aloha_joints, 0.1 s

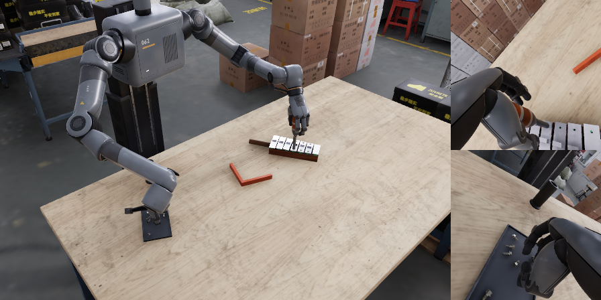R joints 27 49 -32 73 87 -103 -125, 454 -357 21, -3 1 -100, -76 65 3, 3, tips 17 33 107, 25 60 109, 6 44 75, -13 40 67. L joints 18 46 -20 102 52 -65 -2, 600 265 145, -2 1 -100, -87 50 2, 56, tips 10 -4 122, 26 -76 124, 6 -76 125, -13 -40 70. Torso joints 702. Base. Camera 1245 -892 991, -53 60 -59, 75 66 -1
[0.319, 0.798, -0.344, 1.779, 0.903, -1.131, -0.035, 0.58, 0.010, -0.004, 0.122, 0.026, -0.076, 0.124, 0.006, -0.076, 0.125, -0.013, -0.040, 0.070, 0.463, 0.848, -0.561, 1.269, 1.527, -1.798, -2.178, 0.03, 0.017, 0.033, 0.107, 0.025, 0.060, 0.109, 0.006, 0.044, 0.075, -0.013, 0.040, 0.067, 0.702, 0.000, 0.000, 0.000]

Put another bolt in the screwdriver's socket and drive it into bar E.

[0.317, 0.795, -0.347, 1.769, 0.905, -1.126, -0.041, 0.53, 0.012, -0.010, 0.123, 0.026, -0.077, 0.124, 0.006, -0.077, 0.125, -0.013, -0.041, 0.072, 0.466, 0.845, -0.563, 1.265, 1.526, -1.799, -2.178, 0.03, 0.017, 0.033, 0.107, 0.025, 0.060, 0.108, 0.006, 0.044, 0.075, -0.013, 0.040, 0.067, 0.702, 0.000, 0.000, 0.000]
